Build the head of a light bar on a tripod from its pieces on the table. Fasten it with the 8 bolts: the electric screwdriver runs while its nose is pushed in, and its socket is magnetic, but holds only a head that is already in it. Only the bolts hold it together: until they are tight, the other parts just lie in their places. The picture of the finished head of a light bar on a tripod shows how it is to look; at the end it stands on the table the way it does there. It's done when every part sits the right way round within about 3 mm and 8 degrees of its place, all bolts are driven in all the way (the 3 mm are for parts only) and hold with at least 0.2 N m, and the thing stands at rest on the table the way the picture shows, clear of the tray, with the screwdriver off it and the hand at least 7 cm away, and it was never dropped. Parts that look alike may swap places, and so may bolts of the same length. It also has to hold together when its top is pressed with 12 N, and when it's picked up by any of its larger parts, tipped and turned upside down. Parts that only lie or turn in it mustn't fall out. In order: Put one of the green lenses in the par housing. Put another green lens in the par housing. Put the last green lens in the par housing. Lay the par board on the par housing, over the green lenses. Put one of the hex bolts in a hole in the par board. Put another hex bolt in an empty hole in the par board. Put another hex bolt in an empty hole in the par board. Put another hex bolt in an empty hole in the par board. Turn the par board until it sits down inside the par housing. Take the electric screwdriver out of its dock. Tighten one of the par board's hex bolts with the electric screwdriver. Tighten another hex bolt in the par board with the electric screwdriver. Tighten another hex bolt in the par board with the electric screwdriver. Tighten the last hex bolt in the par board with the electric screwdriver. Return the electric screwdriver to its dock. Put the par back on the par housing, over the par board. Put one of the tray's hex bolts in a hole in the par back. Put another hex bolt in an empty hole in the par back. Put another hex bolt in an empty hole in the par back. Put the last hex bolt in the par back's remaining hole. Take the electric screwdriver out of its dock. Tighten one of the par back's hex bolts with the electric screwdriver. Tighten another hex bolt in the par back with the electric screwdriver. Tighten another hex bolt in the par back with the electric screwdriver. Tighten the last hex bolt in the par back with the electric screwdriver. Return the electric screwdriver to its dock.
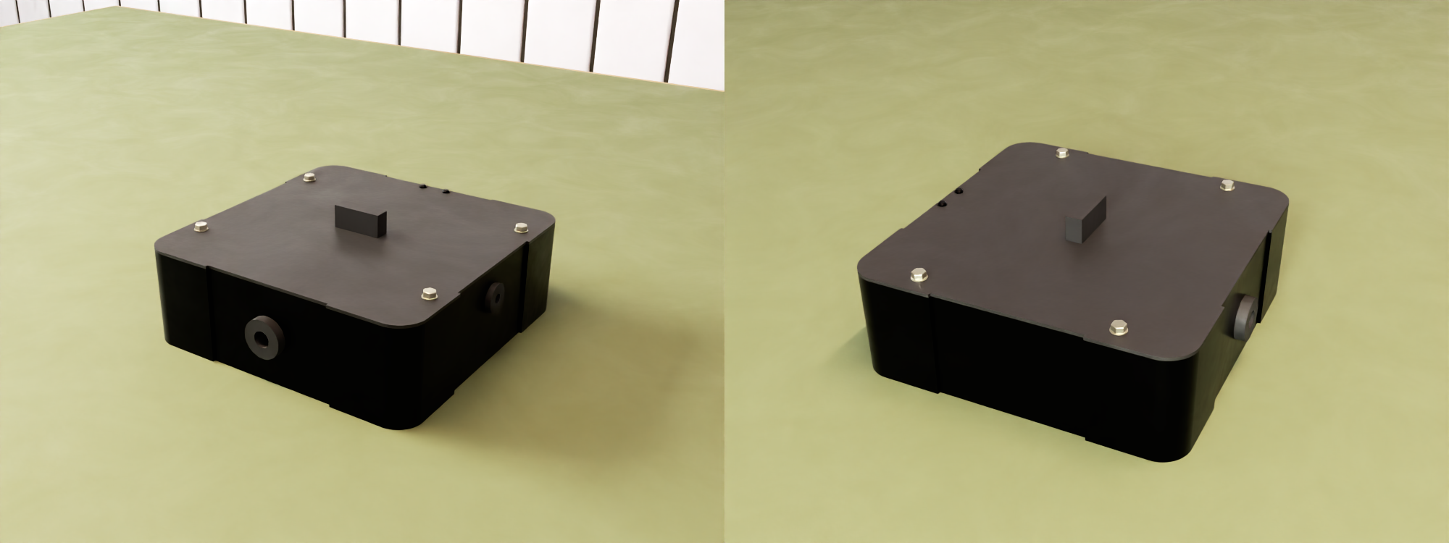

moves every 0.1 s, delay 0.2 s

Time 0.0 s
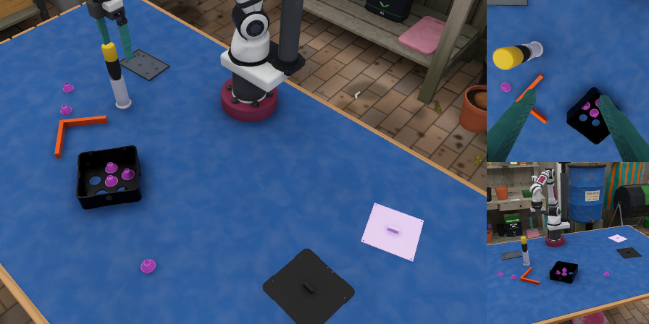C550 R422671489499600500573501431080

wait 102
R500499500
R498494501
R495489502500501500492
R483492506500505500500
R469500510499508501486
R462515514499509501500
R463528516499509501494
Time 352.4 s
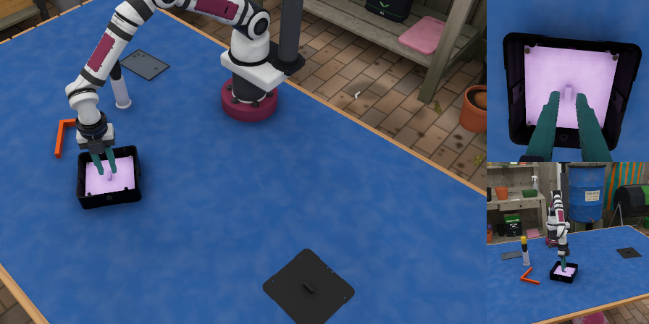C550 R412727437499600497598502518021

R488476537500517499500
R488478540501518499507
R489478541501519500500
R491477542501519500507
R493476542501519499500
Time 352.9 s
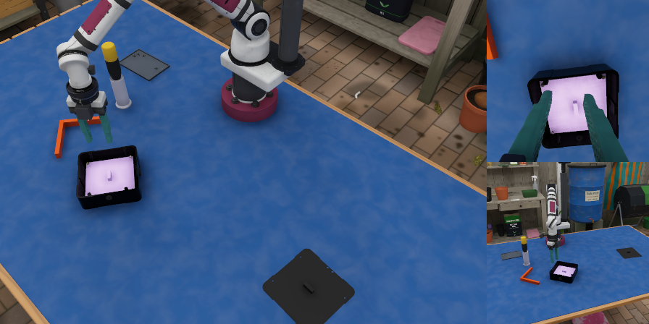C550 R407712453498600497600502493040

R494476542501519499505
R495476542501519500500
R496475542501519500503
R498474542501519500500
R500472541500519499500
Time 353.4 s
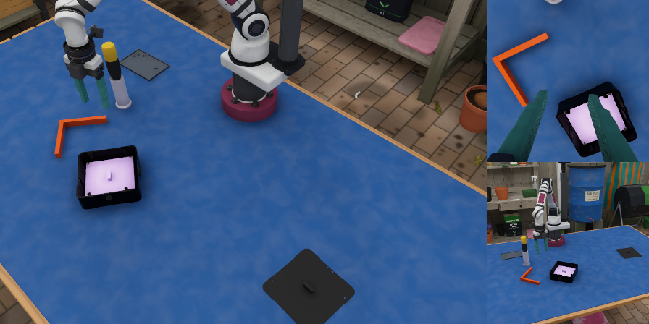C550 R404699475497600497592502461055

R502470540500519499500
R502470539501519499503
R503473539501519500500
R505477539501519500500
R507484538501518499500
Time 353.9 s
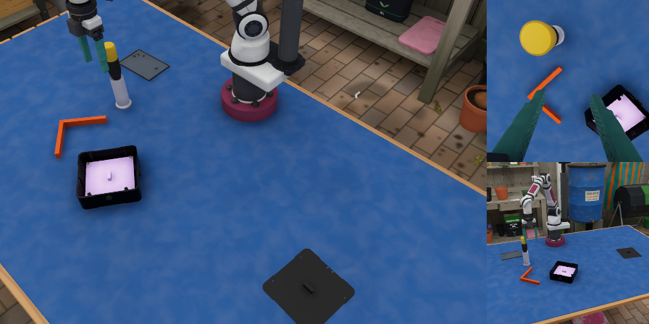C550 R405685495496600497574501433058

R508493535501518499500
R507501527501514499500
R504507517501509500500
R502508508
R501505503
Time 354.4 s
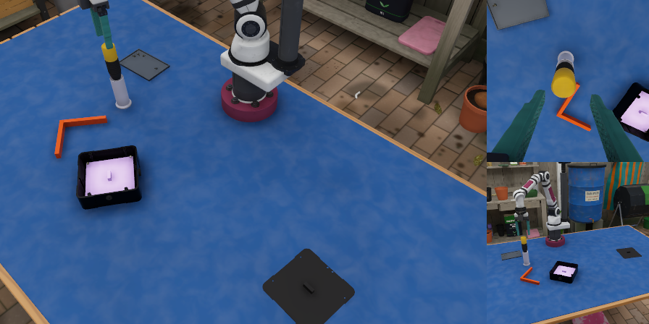C550 R408680512496600498552501414058

hold
hold
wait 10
R500501500500501500503
R500506501
R500513501500500500497
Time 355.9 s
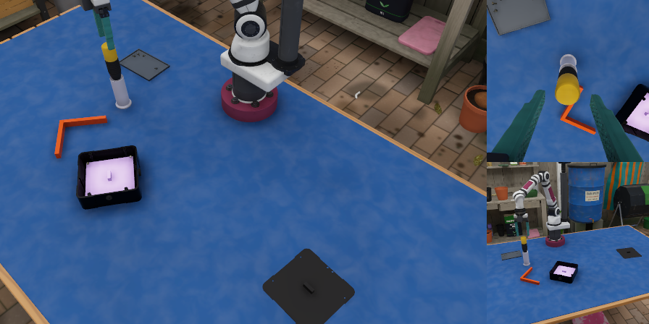C550 R409682513496600499550501414058

R500520501
R500524500500500500492
R499526499
R499526499
R499526500500500500500
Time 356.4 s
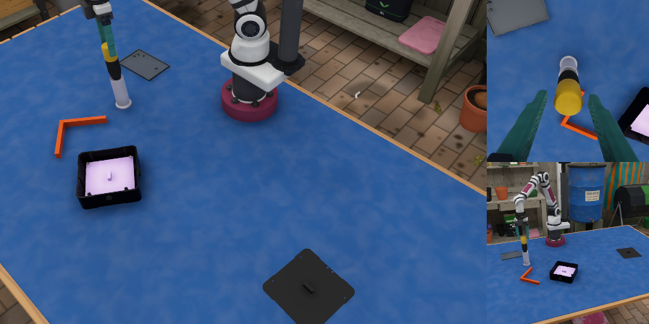C550 R409688513496600499550501413053

R500526501500500500497
R500524500500500500507
R500520499
R500512500
R500505500
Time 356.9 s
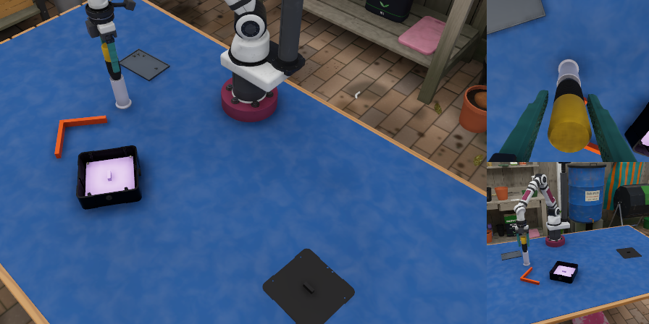C550 R408703513497600499550501413050

hold
hold
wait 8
R500500500500500500460
R500500500500500500460
R500500500500500500460
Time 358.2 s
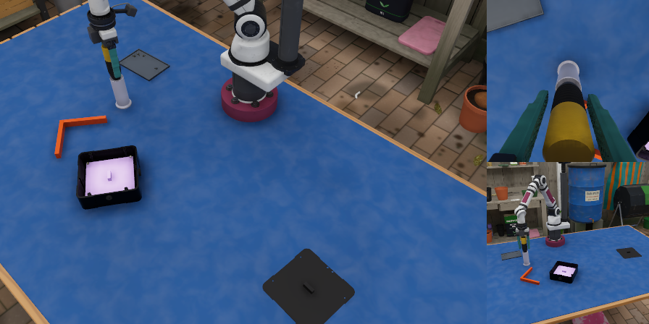C550 R408706513496600499550501413050

R500500500500500500460
R499500501500500500490
R499500501500500500490
R499500501500500500490
hold
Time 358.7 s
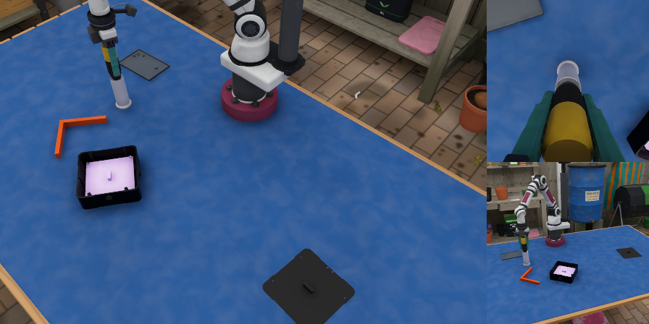C550 R408706513497600499550500413036

R499500501501500501500
hold
hold
hold
hold
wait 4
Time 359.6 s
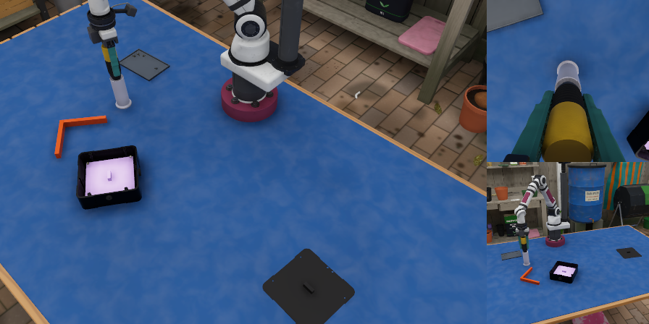C550 R408706513497600499550501413036

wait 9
R499499501
R500494501
R500487501
R500477500
R500469499
R500465499
R500465500
R499466500
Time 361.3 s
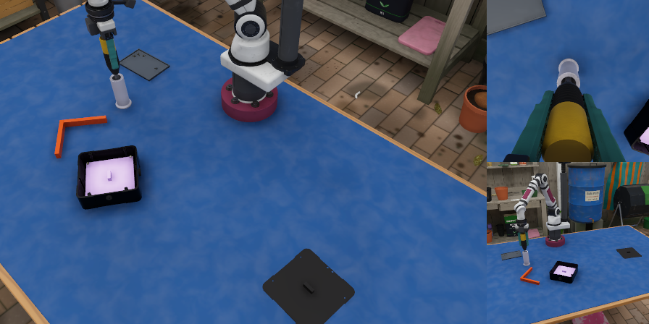C550 R408698513496600499550501413036

R499469501
R499475500
R500481500
R500489500
hold
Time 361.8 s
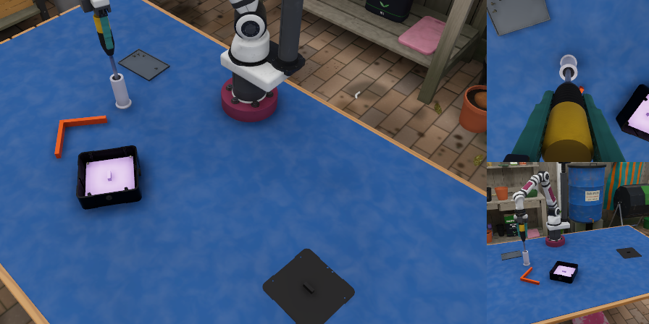C550 R408682513496600499550501413036

hold
hold
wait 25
R500496497500499500500
R500492493500497500500
R500492484500493500500
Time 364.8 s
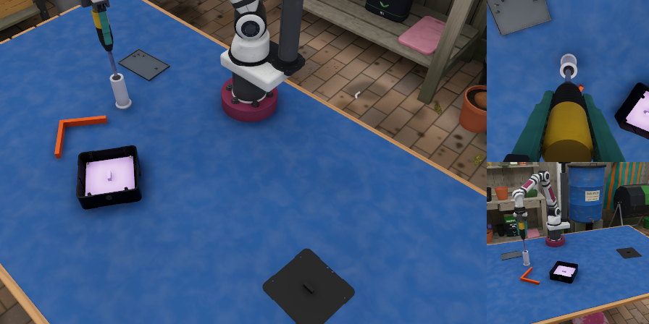C550 R408679513496600499550501413036

R500496473500489500500
R503501464499485500500
R506506459499482500500
R509509458499481500500
R512510458499482500500
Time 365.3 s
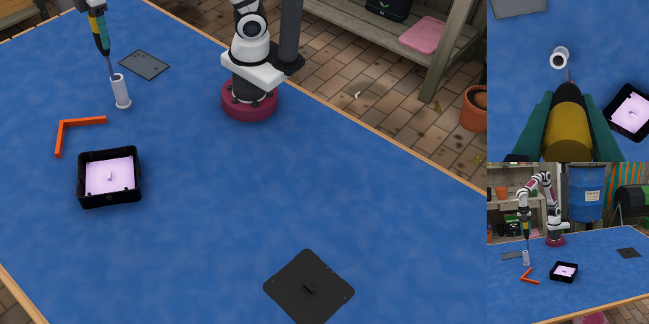C550 R408677505496600500560502420036

R513510457499482500500
R513509457499481500500
R512509456499481499500
R511509456499481499500
R511508458499482500500
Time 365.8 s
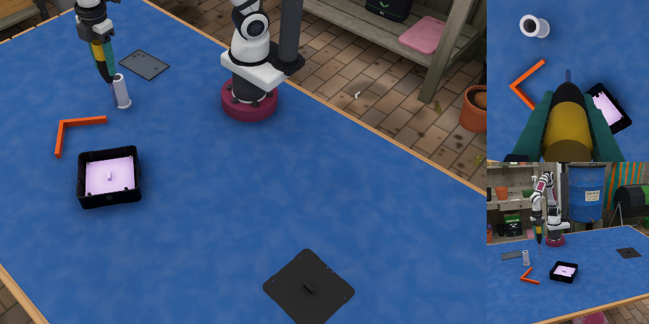C550 R414683481496600498584502446036

R513508462499483500500
R514507467499485500500
R514506473499488500500
R512503479499491500500
R508502484499492500500
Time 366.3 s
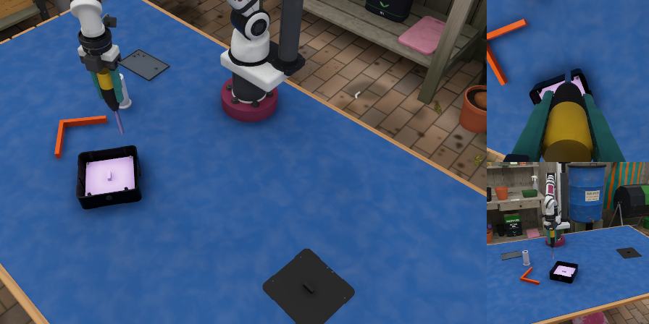C550 R420687461498600497596501473036

R505501490
hold
hold
R500499500500499500500
hold
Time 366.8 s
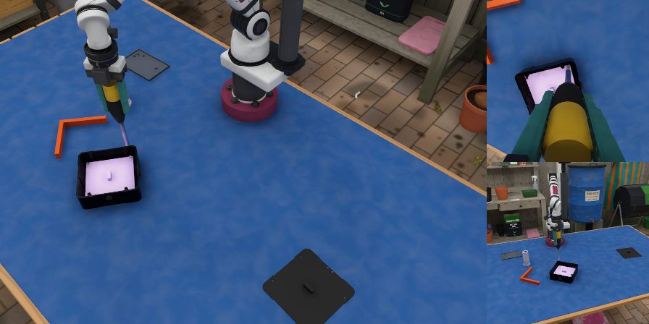C550 R424689454498600496599501484036

hold
hold
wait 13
R500503500
R500508500
R500513500
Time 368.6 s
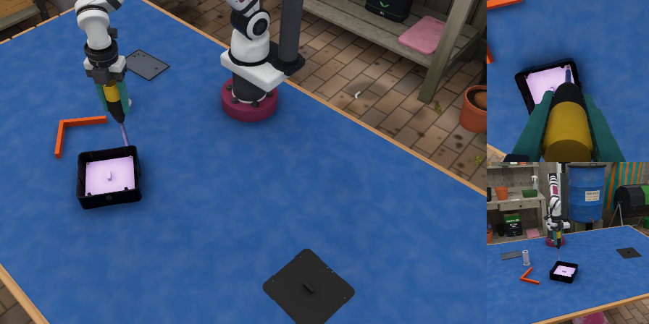C550 R424689454498600496599501485036

R500516500
R500514500
R500511500
hold
R500501500
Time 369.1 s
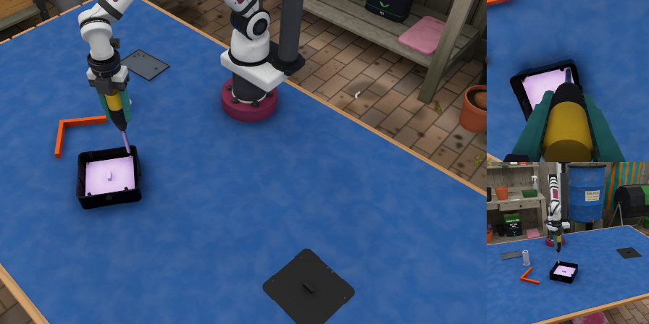C550 R424696454498600496599501485036

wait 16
R500500500
R501501500
R501502499
R501502499
R500502500
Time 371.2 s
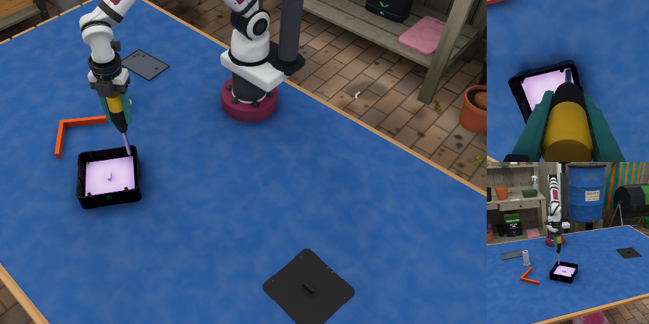C550 R424698454498600496599501485036

R500502500
R500503500
R500503500
R500503500
R500503500
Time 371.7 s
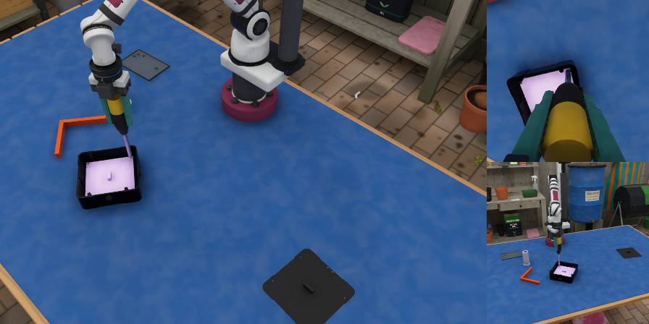C550 R424699454498600496599501485036

R500504500
hold
R500502500
R501502500
R500503500
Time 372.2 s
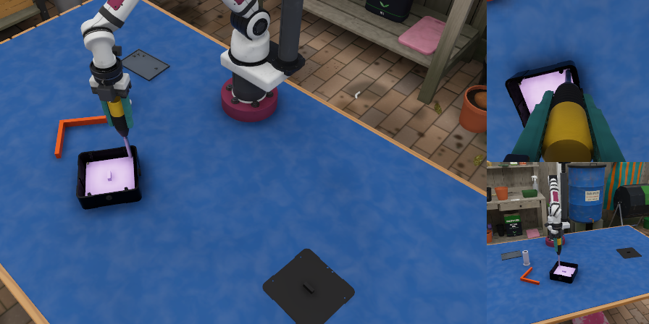C550 R424701454498600496599501485036

R500503500
R500503501
R501503501
R500504500
hold
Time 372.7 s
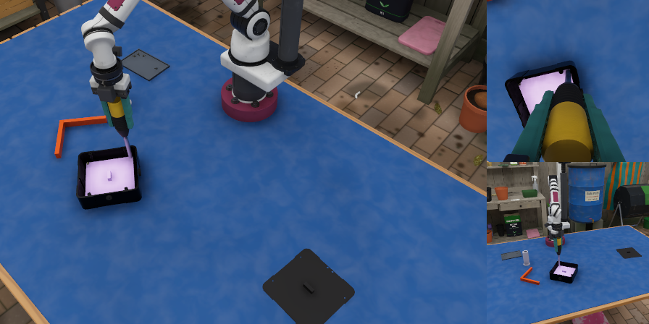C550 R424701454498600496599501485036

R500503500
hold
R500504500
hold
hold
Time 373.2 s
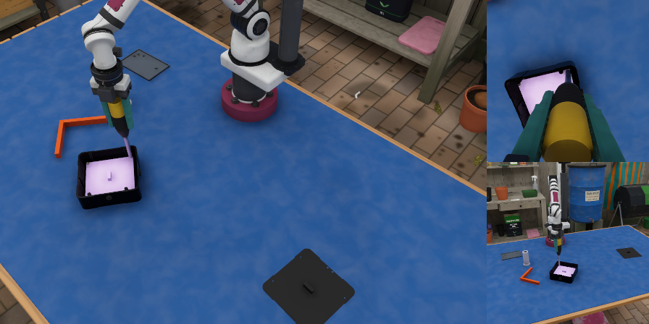C550 R424702454498600496599501485036

hold
R501504501
hold
hold
hold
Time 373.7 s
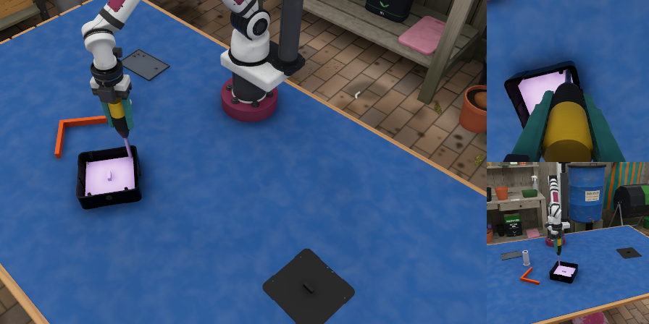C550 R424702454498600496599502485036

hold
hold
R500504500
hold
hold
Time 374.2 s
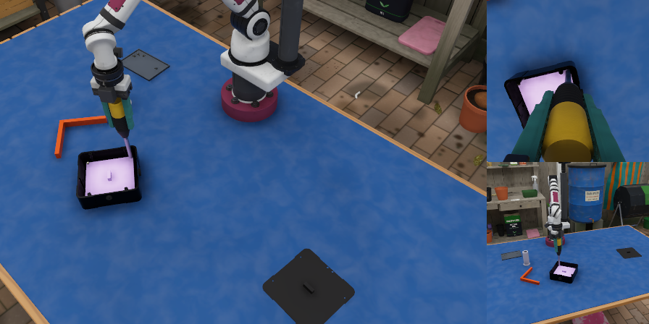C550 R424702454498600496599502485036

hold
hold
hold
hold
hold
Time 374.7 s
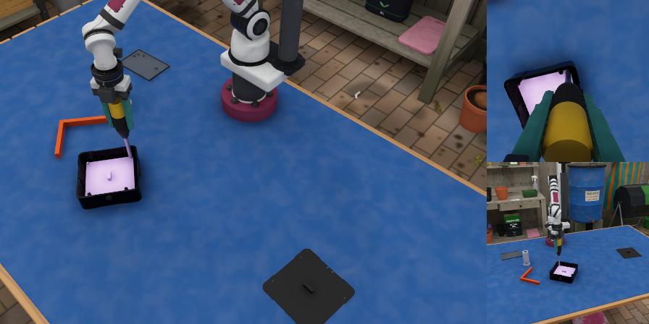C550 R424702454498600496599501485036

hold
hold
hold
hold
hold
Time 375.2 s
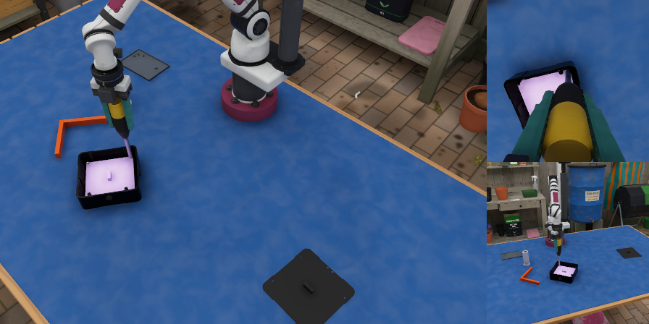C550 R424702454498600496599501485036

hold
hold
R500503500
hold
hold
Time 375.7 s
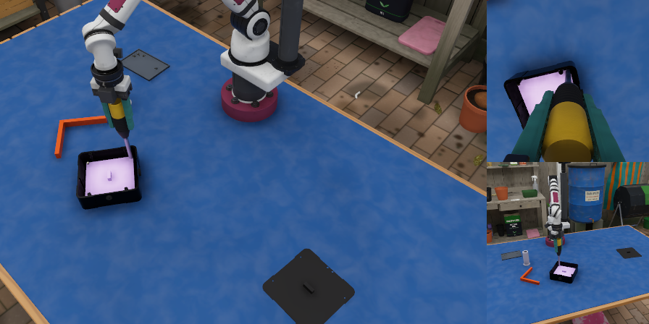C550 R424702454498600496599501485036

hold
hold
R500503500
R500504500
hold
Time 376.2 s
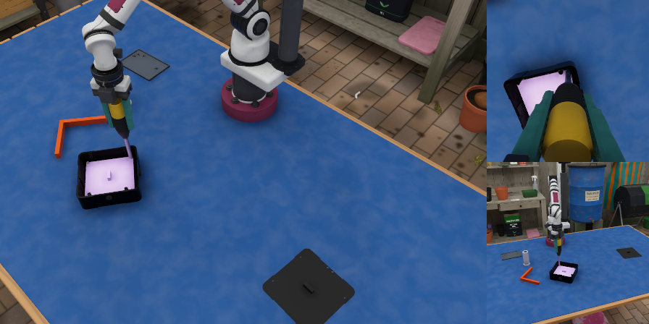C550 R424702454498600496599501485036

hold
hold
hold
hold
hold
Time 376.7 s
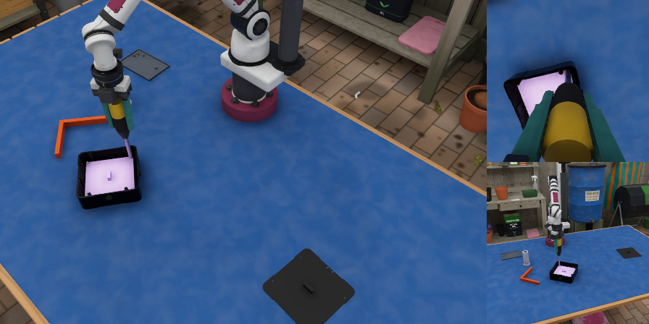C550 R424702454498600496599501485036

hold
hold
hold
hold
hold
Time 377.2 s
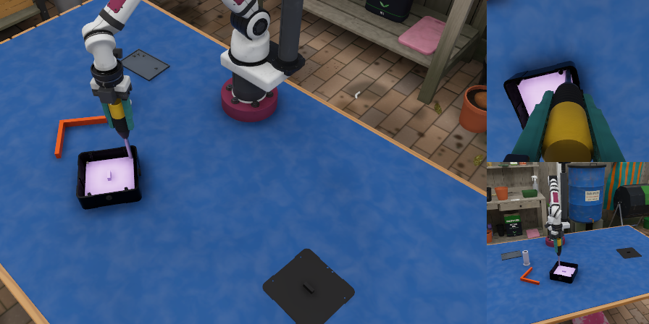C550 R424702454498600496599501485036

hold
hold
hold
hold
hold
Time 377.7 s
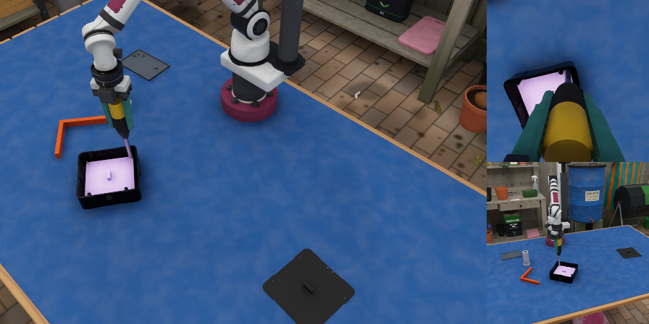C550 R424702454498600496599501485036

hold
hold
hold
hold
hold
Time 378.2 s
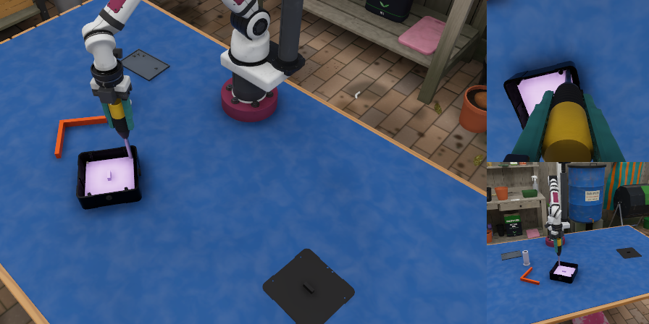C550 R424702454498600496599501485036

hold
hold
hold
hold
hold
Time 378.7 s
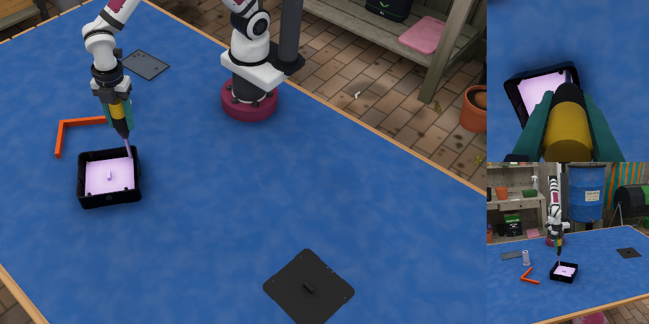C550 R424702454498600496599501485036

R500502500
R501500500
R501499500500498500500
R500498500500496500500
R500497500500495499500
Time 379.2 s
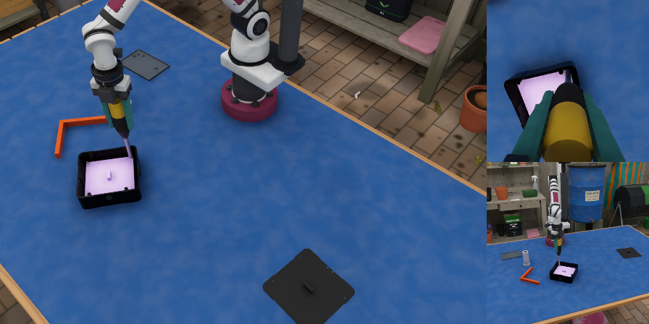C550 R424702454498600496599501485036

R499497499
R500497499
R501497499
R501497501
R501496502
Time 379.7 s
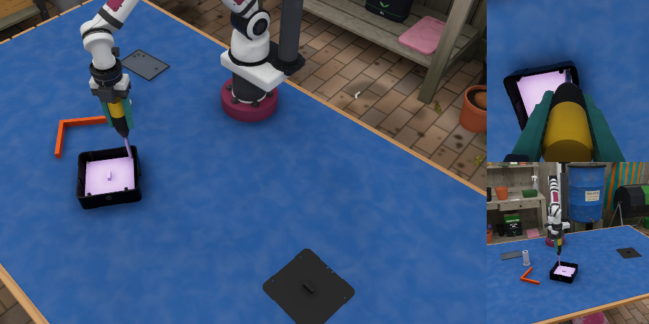C550 R424701453499600496599501490036

R500497503
R499498502
R498499499
R499498497
hold
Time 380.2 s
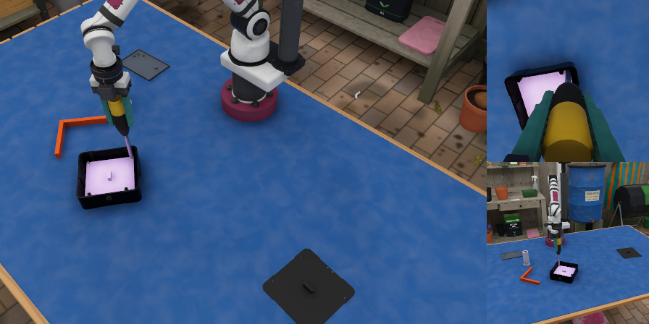C550 R424700454499600496599501490036

R501498499
hold
R501499501
R500499501
hold
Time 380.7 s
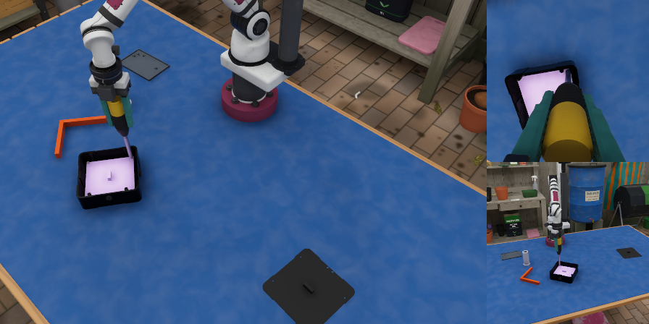C550 R424700453499600496599501490036

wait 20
R500493500
R500486499
R497478496500503500500
R493474491500507500500
R487479483500511500500
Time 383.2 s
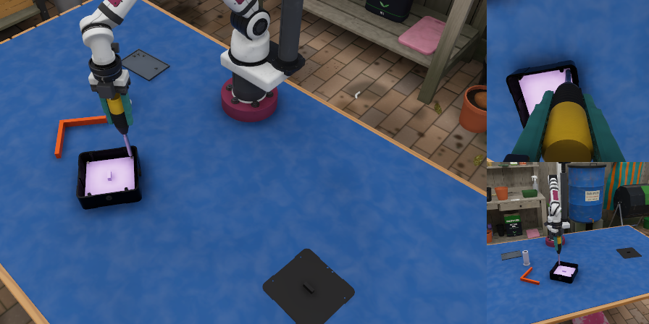C550 R424698453499600496599501490036

R482490477500515500500
R479496473499518500500
R478497473499519501500
R479497472499519501500
R480498471499519501500
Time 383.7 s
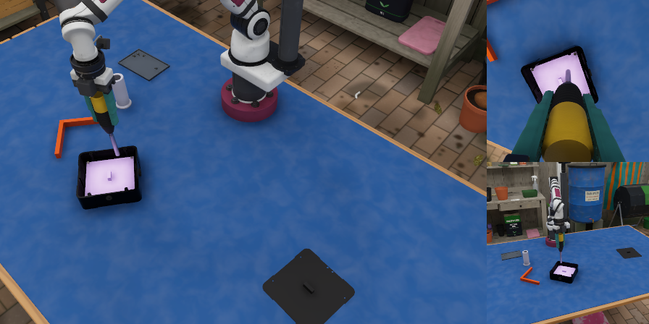C550 R418690446499600497596501473036

R480498471499519500500
R480498471499518500500
R482499473499517501500
R484499475500515501500
R487498480500512501500
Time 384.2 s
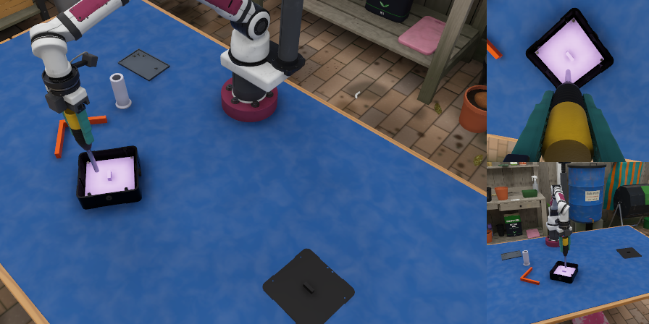C550 R407689430498600498580500440036

R490499485499509501500
R494499491499506501500
hold
hold
hold
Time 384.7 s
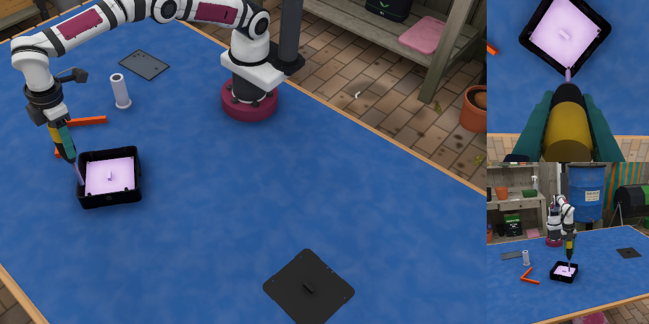C550 R402688421496600498567501425036

hold
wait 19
R500501500
R499505500
R499509500
R500513500
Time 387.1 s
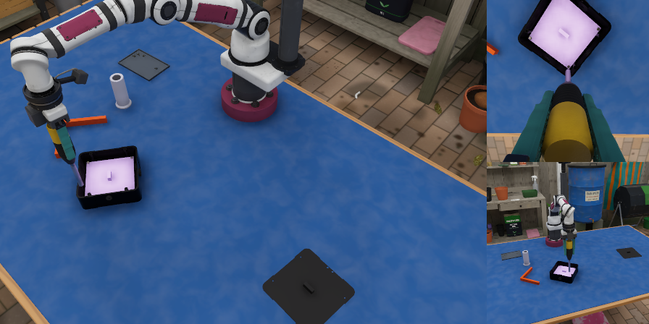C550 R402689421496600498566501425036

R500515500
R500513500
R500508500
R500503500
hold
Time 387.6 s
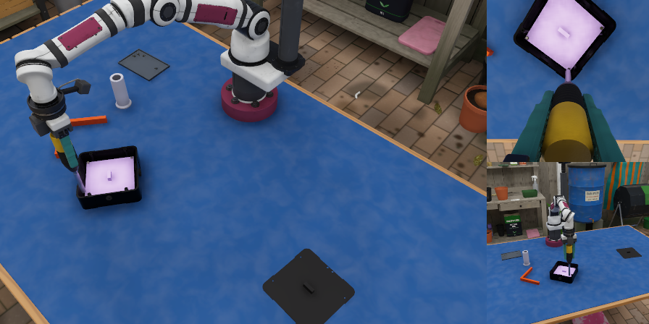C550 R402696421496600498566501425036

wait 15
R501500500
R502502499
R502503499
R501504500
R500503500
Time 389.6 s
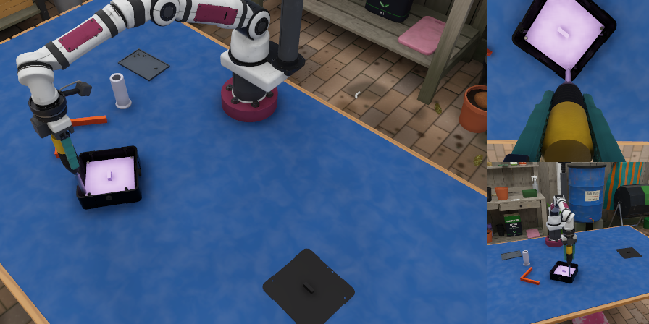C550 R402697421496600498566501425036

R500503500
R500503500
R500503500
R500503500
R500503500
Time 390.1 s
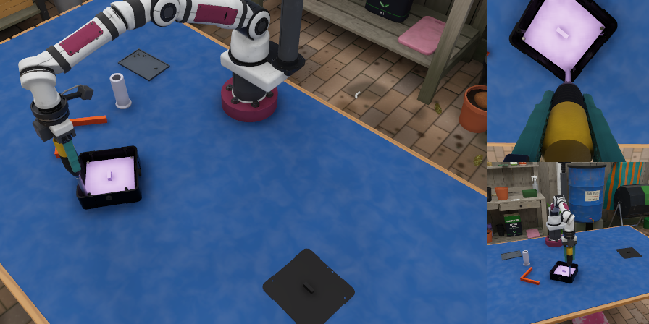C550 R402699421496600498566501425036

R500503500
R500503500
R500504500500500499500
hold
R501504500
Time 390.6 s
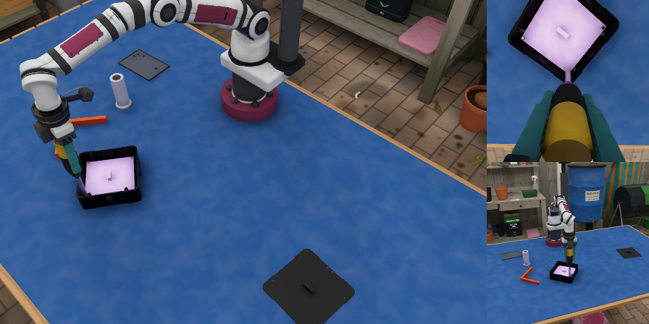C550 R402700421496600498566501425036

hold
hold
R500503500
hold
R500504500
